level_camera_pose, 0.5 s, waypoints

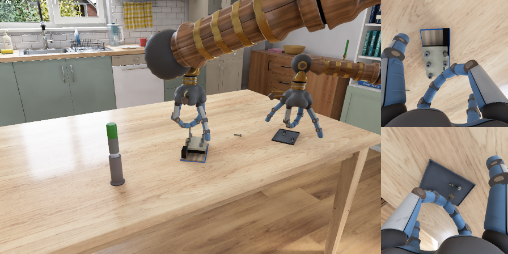R 459 474 1155, 0 100 0, 73 0 68, 0, tips 0 -7 161, 127 0 171, 0 7 161, -127 0 172. L -2 425 1035, -1 100 0, -82 0 -57, 0, tips 0 9 162, 116 0 177, 0 -9 162, -127 0 172. Base. Camera 524, 0 38 93, 100 0 0
R615618539500600500573500568000t500500500i500500500m500500500r500500500 L500606509499600500418500443000t500500500i500500500m500500500r500500500 B500500500

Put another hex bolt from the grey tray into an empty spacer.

R615619539500600500573500568000t500501498i500500501m500497497r501500500 L499611509500600499418500443000t500497497i500500499m500506495r497500499
